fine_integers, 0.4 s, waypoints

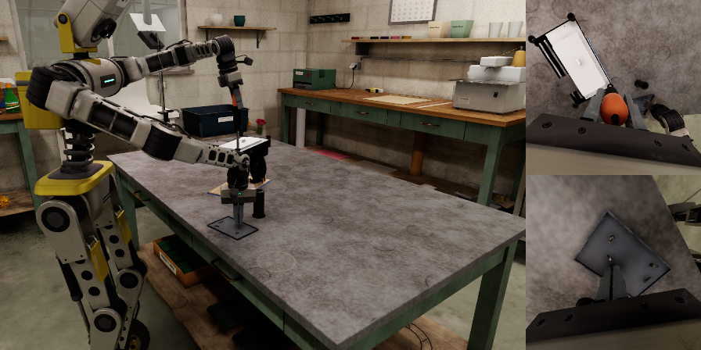R 497 -39 783, -1 0 -100, -99 -15 0, 2. L 490 203 1131, 24 9 -97, 33 -94 0, 34. Base. Camera 567 -1196 1336, 1 95 -32, 100 -1 0
49685,-3855,78253,23822,-20453,-85,188,49013,20343,113061,-30257,-5141,-3903,3402,0,0,0

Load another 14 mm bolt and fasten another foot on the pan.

49257,-3874,80816,21577,-22838,-54,7,49039,20405,112729,-30322,-4912,-3881,2409,2,-1,-2
